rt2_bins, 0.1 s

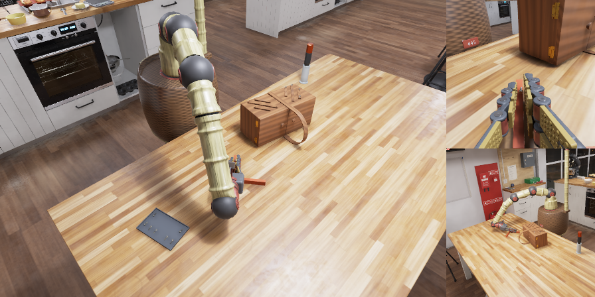R 521 -120 794, -61 75 -26, 78 63 0, 9. Base. Camera 1090 -685 1587, -55 49 -67, 68 73 -2

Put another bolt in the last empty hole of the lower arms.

0 128 128 128 128 128 128 255 128 128 128
